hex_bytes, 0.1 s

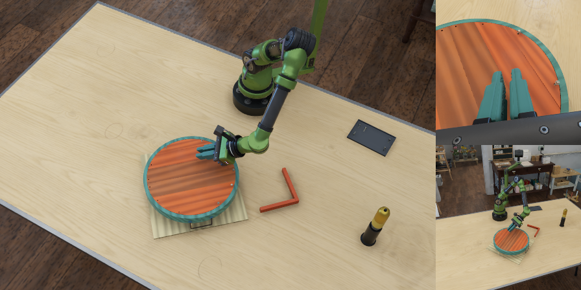R -60 1348 889, -80 57 20, 13 -17 98, 11. Camera 1468, 0 83 56, 100 1 0

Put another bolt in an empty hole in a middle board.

75E7DF70F8137A477DE1E
